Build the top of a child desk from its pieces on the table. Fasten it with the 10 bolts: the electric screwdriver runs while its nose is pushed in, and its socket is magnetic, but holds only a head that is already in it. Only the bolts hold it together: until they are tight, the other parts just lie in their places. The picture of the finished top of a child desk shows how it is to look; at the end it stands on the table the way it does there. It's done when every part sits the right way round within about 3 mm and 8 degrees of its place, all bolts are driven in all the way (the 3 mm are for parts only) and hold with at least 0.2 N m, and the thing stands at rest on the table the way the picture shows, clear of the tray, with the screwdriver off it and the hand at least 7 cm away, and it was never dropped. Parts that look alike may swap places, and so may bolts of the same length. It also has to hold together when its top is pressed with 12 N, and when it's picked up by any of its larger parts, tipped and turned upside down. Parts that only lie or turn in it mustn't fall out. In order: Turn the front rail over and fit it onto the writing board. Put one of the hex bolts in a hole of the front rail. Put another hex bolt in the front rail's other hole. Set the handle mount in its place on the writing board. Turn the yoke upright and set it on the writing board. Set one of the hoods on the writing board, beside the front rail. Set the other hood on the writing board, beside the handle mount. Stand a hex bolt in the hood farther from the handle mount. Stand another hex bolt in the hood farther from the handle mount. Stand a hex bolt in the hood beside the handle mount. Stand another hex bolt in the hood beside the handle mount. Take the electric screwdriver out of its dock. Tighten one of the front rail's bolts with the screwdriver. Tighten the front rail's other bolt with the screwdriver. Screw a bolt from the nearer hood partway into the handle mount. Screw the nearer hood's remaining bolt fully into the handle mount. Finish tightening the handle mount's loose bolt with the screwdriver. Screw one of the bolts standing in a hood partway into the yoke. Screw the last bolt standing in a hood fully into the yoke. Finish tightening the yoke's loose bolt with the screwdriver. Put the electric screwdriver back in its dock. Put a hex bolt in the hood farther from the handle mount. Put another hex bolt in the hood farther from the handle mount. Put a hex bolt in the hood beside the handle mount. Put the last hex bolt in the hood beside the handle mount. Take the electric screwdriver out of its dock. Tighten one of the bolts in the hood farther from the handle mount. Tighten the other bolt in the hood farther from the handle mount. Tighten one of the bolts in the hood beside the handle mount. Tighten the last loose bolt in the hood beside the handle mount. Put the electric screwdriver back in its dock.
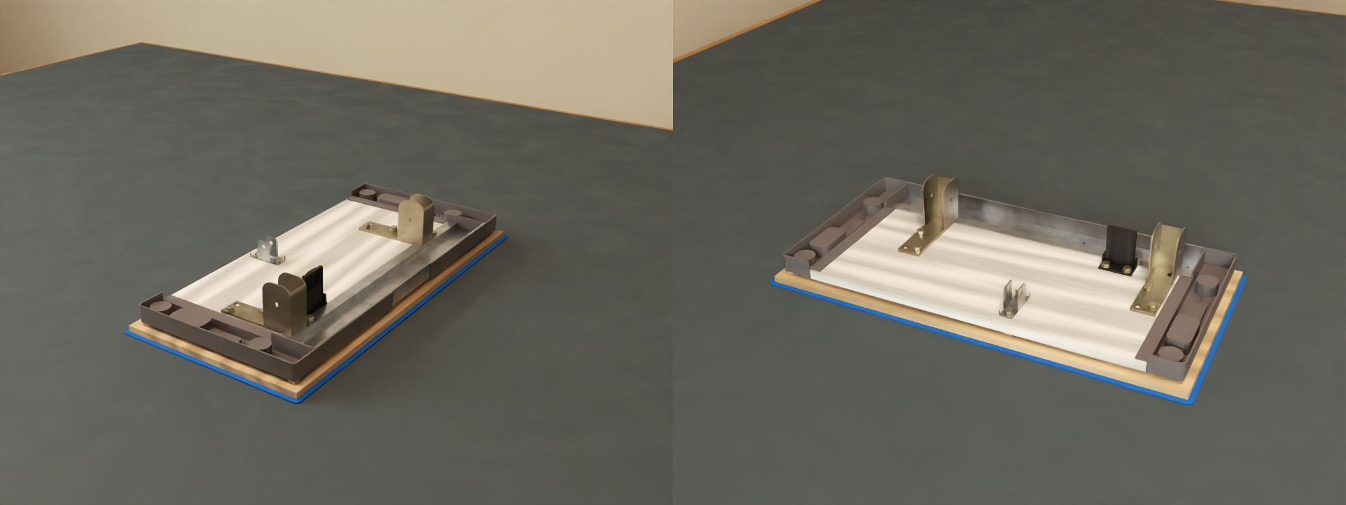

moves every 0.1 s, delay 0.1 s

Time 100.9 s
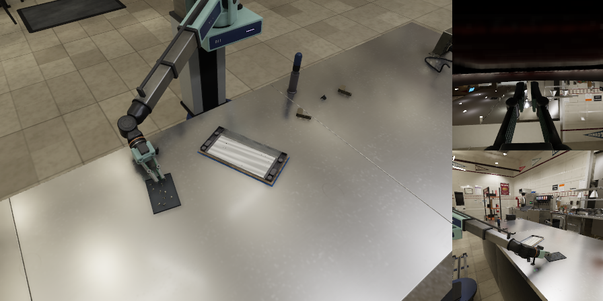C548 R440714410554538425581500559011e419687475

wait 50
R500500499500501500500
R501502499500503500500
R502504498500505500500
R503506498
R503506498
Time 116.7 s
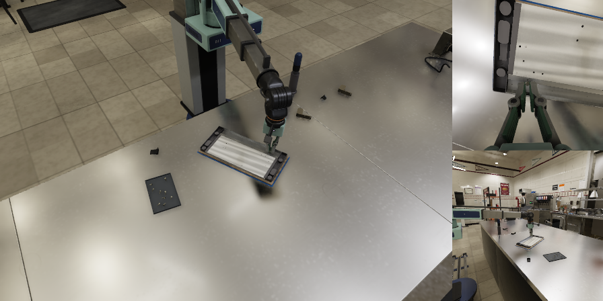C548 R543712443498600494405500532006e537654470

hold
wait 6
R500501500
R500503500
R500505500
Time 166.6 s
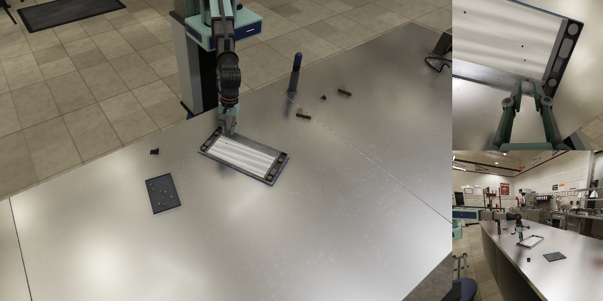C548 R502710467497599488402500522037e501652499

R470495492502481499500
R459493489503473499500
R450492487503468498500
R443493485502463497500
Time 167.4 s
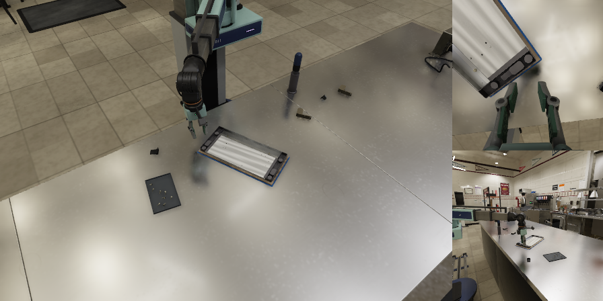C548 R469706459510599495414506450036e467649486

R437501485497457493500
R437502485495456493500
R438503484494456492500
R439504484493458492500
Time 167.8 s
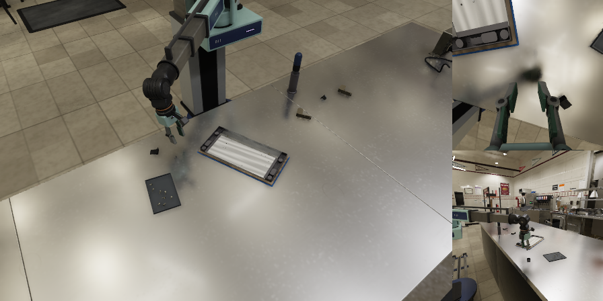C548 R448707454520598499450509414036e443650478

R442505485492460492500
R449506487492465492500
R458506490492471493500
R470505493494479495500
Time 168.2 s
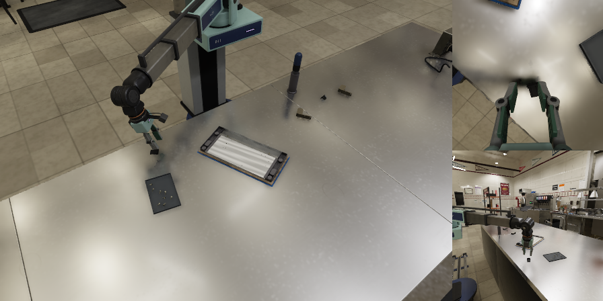C548 R429709449529596501491504400036e422653471

R480504495496485497500
hold
hold
R499500500
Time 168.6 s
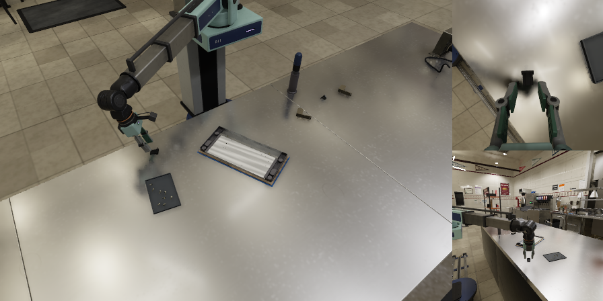C548 R424710448532595502504501400036e416655469

hold
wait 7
R500501500500500500503
R499502500
R499505500500499499500
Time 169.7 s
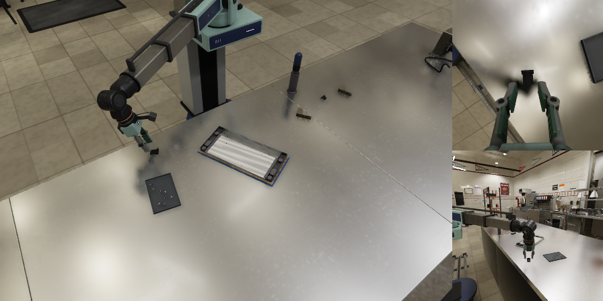C548 R424710448532595502504501400039e416655469

R498509499500499498495
R499513499500499498500
R501514500500499498500
R504513500500499499505
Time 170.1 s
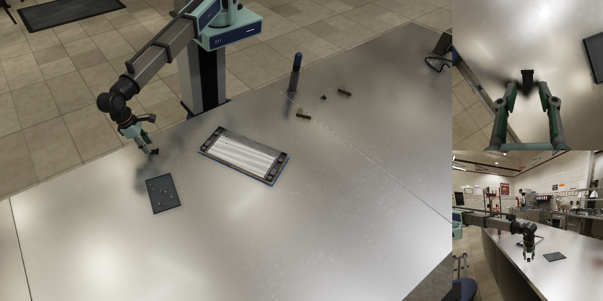C548 R424714448534594502505501400035e415658469

R505509501
R504506500
R503504500
hold
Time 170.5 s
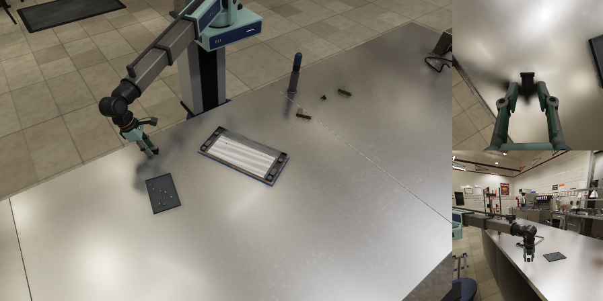C548 R425716448534594502506501400034e416661469

R501501500
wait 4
R501501500
R503502500
R504503500
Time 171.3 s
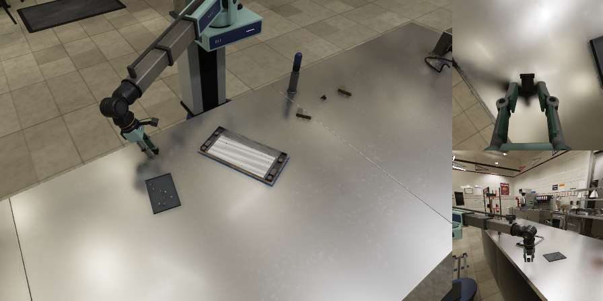C548 R426717448534594503506501400034e416661469

R504503500
R503502500
R503502500
R503502501
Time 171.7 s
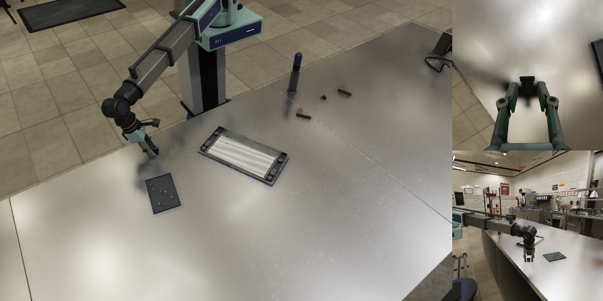C548 R427717448534594502506501400034e417662469

R500500500
hold
hold
hold
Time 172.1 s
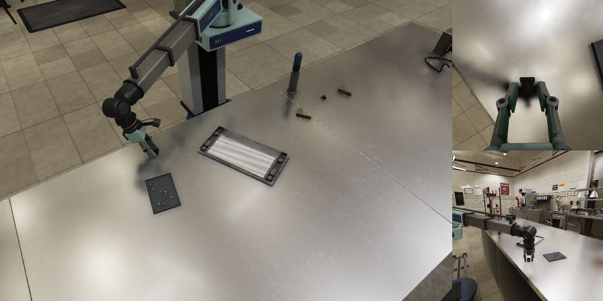C548 R427717448534594502506500400034e417662469

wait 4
R501501500
hold
R502502500
R503502500
R500500500
hold
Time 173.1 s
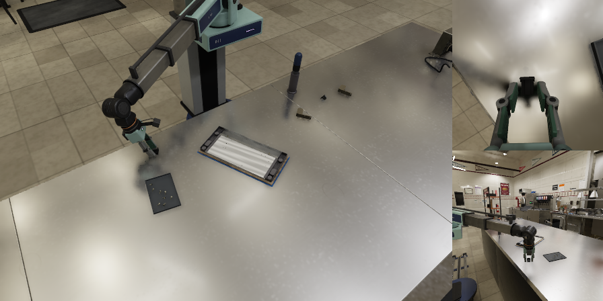C548 R427717448534594502506500400034e418662469

hold
hold
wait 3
R500500500500500500483
hold
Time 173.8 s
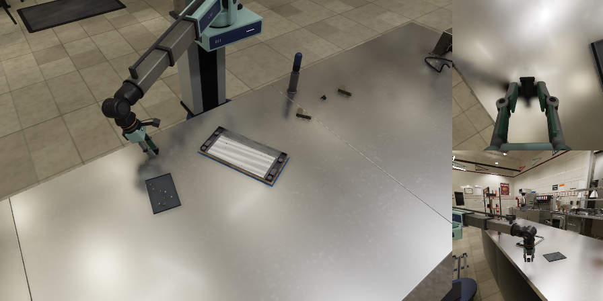C548 R427717448534594503506501400034e417662469

hold
hold
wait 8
R500498501
R500495501
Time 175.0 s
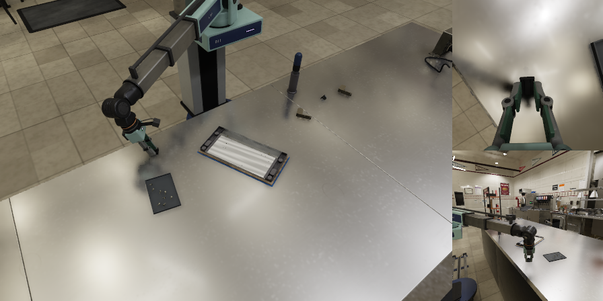C548 R427717448534594502506500400021e417662469

R500491501
R500488500
R500488500
R500489500
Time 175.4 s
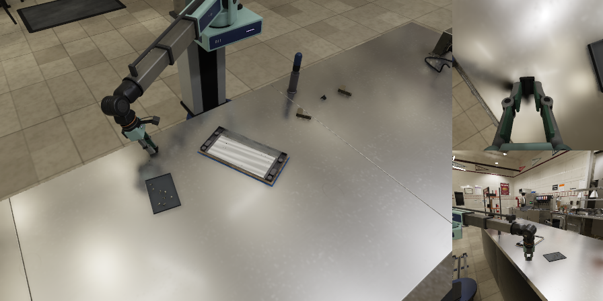C548 R427714448534594502506501400021e417659469

R500492500
hold
hold
hold
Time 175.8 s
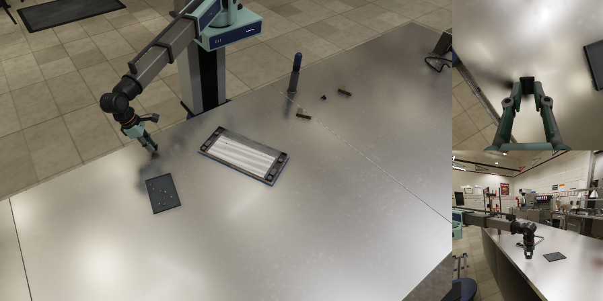C548 R427712448534594502506501400021e417657469

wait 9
B500497500
B500491500
R500500499 B500483500
B500476500
B500469500
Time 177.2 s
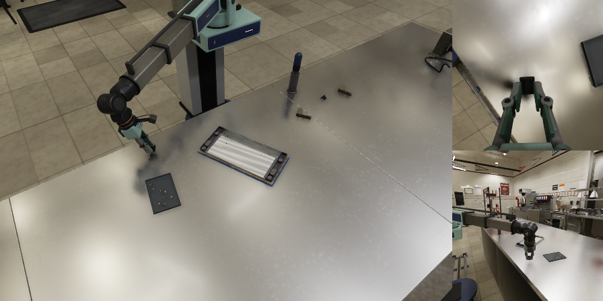C548 R422712445534594502506500400021e412657465

B500462500
B500455500
B500449500
B500444500
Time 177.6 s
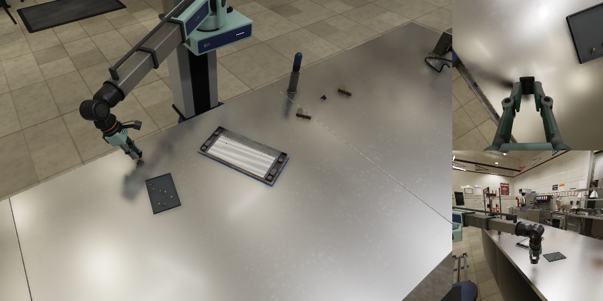C548 R406712434534594502506500400021e397657455

B501440500
B501436500
B500433500
B500430500
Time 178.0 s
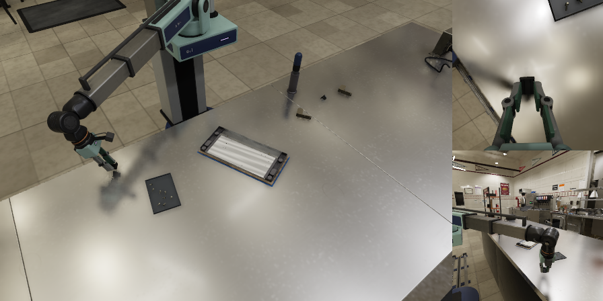C548 R387712421534594503506501400021e374657440

B500428500
B500427500
B500427500
B500428500
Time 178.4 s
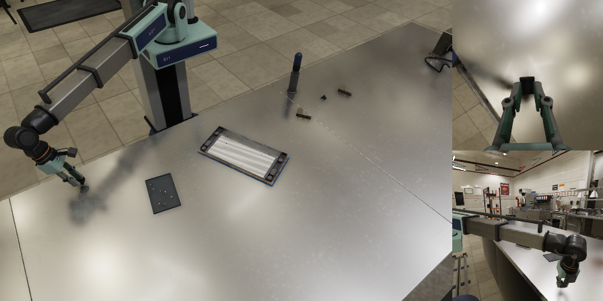C548 R361712404534594502506500400021e348657422

B500430500
B501432500
B501434500
B500438500
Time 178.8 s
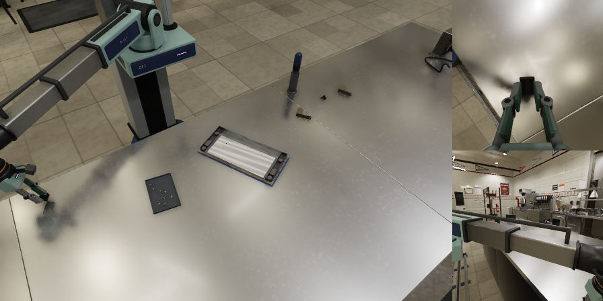C548 R336712387534594502506501400021e324657406

B500443500
B500448500
B500453500
B500459499
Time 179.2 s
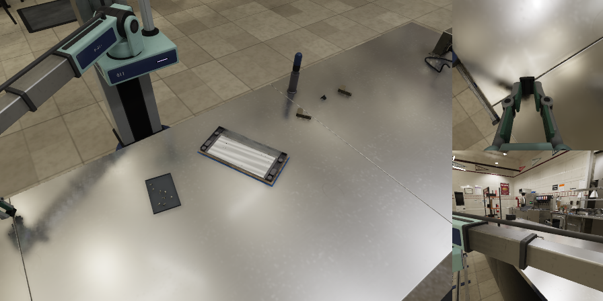C548 R316712373534594503506501400021e305657393

B500466499
B500473500
B500480501
B500488500
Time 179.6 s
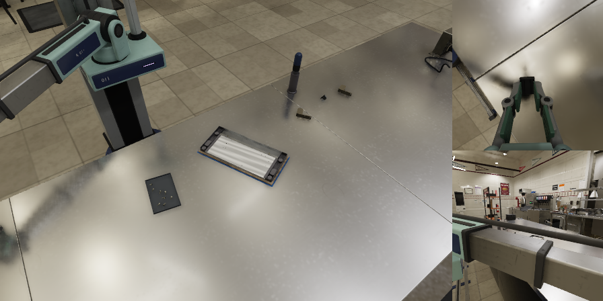C548 R304712366534594503506501400021e294657386

B500495500
hold
hold
hold
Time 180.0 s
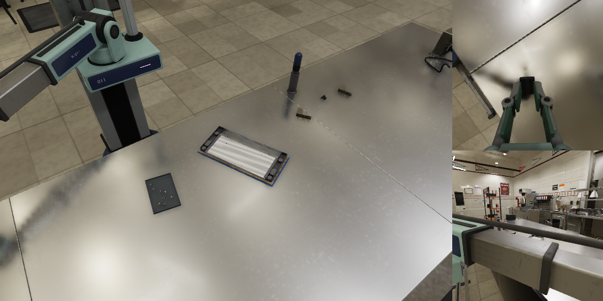C548 R303712365534594502506501400021e293657385

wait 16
R501500500
R506500502501502499500
R513500504502504499500
R523499507503507498500
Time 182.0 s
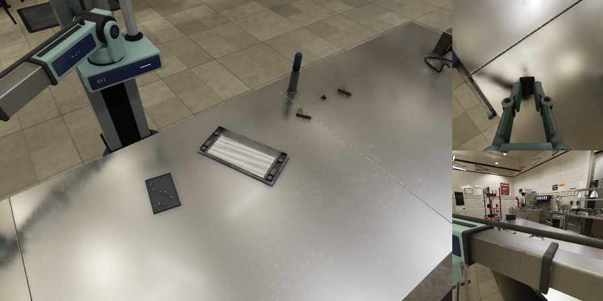C548 R305712365535594503503502400021e294657386

R533499510504510497500
R544499513506513495500
R554499516508515494500
R560498518510516493500
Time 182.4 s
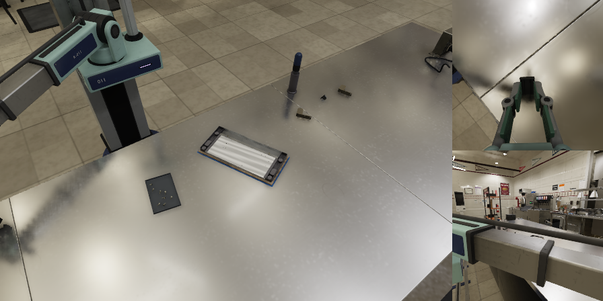C548 R318712369539592503491508401021e304658390

R563497519511516493500
R565497520512516493500
R565498520512516494500
R565498521513516494500
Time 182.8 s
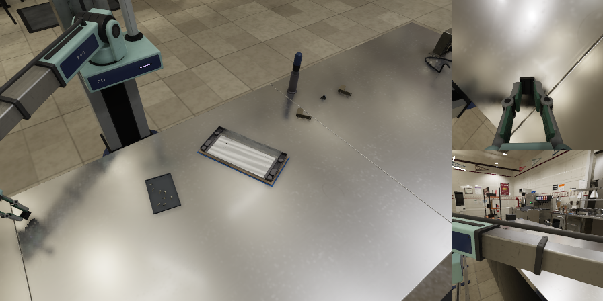C548 R340711376547588507473522406021e320659395

R565497520513516494500
R565496520514515494500
R565496520515514495500
R564497520516514495500
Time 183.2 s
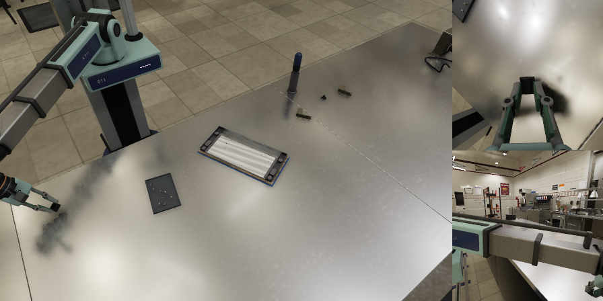C548 R365710383555583512457540419021e336660400

R564497520516513496500
R564497521517513496500
R564497521517512497500
R564497520518511497500
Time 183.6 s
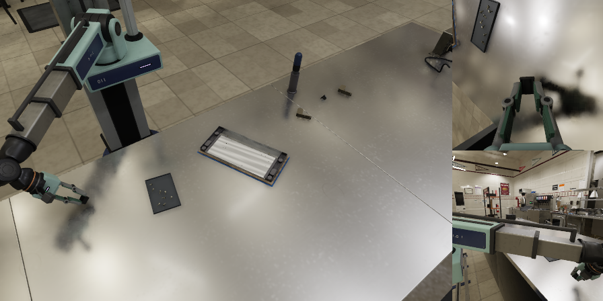C548 R384709389559578518449554433021e352662403

R564497519518510497500
R564498519519510498500
R564498520519510499500
R564498521519509500500
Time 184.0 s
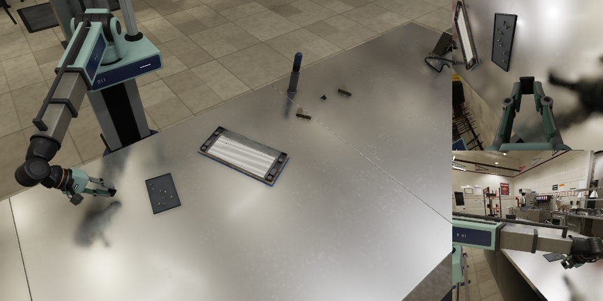C548 R406708396564572527443568453021e369664405

R564497521520509500500
R564496520520508501500
R564496520520508501500
R564497520521507502500
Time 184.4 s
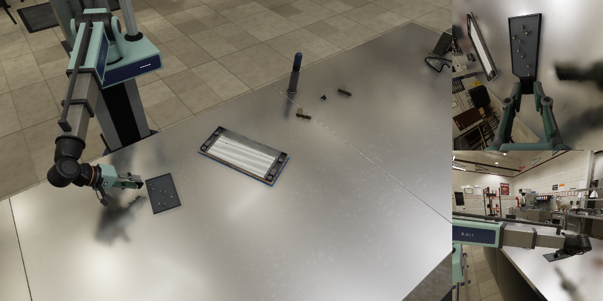C548 R427707403566566536438575476021e386666406

R564498520521506503500
R564498520521506504500
R564499520521505505500
R563498520521505506500
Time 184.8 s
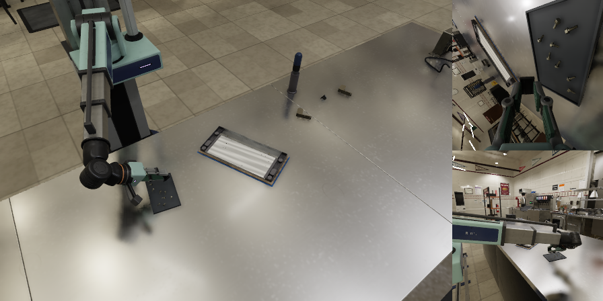C548 R452706411566558548433575502021e405669407

R563498520521505506500
R563497521521504507500
R564497522521504508500
R564496521522503509500
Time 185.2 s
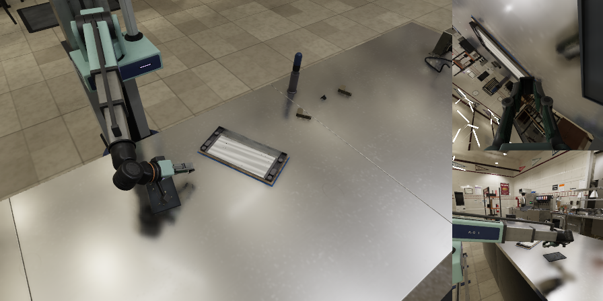C548 R471706417564551557428567520021e425672407

R564496520522503510500
R563497519521503510500
R563498519521502511500
R563498520520502511500
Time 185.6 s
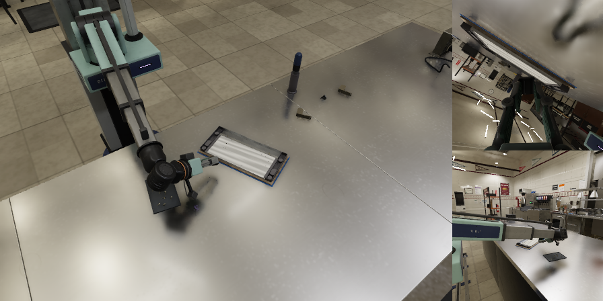C548 R495704424560542568421548539021e446675407

R563497520520502512500
R563497520520501513500
R563497519520501514500
R561498519519501514500
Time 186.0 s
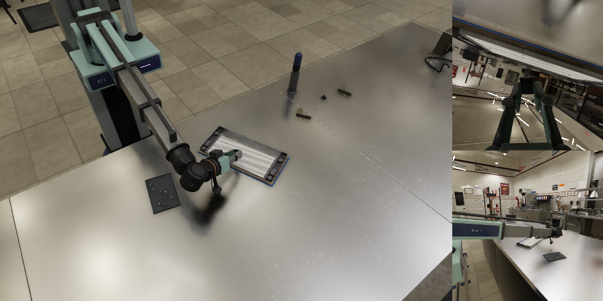C548 R514704430555535575417528548021e468679407

R556500517517500513500
R548503515515500511500
R539507512512500509500
R528509509509500507500
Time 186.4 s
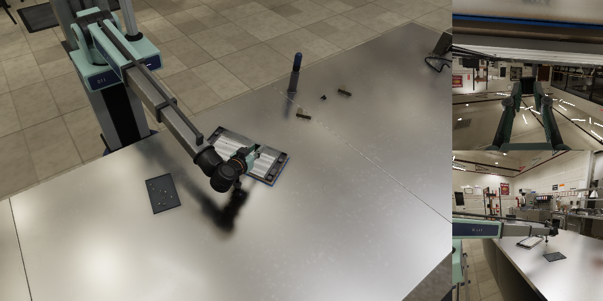C548 R531705436551529581414507551021e486683408

R518510506
R509509503503500502500
R504508502
hold
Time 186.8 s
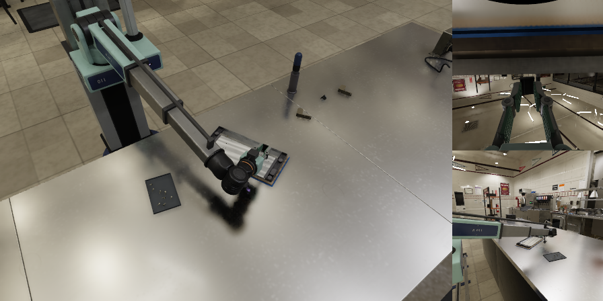C548 R536708437550526583414501551021e491687409

hold
hold
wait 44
R500502500
R499504499500501501500
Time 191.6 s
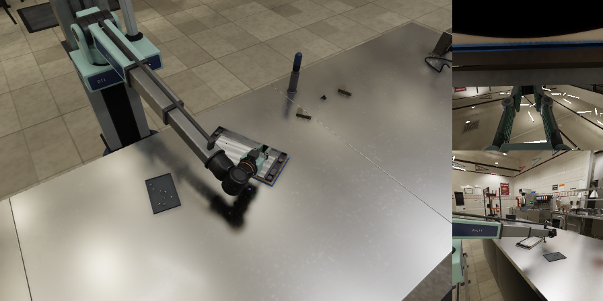C548 R536708437550526583414501551021e491688409

R498507499
R498508498
R498507499
R499504499499500501500
